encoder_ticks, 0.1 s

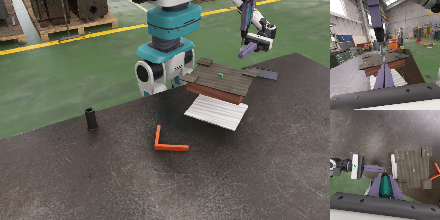R joints 114 10 -96 83 -68 91 71, 452 2 349, 2 0 -100, 0 -100 0, 27. L joints 37 42 -54 90 -44 52 -89, 450 12 210, 0 -99 -15, -100 0 0, 1. Torso joints 408. Base. Camera 1045 -1125 802, -56 58 -59, 72 69 0
3341,2163,952,2989,1274,3081,2860,27,2465,2522,1432,3073,1544,2640,1033,1,408,0,0,2048

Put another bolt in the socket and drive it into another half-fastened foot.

3340,2165,951,2997,1270,3075,2865,0,2463,2521,1436,3074,1550,2642,1029,0,408,0,0,2048
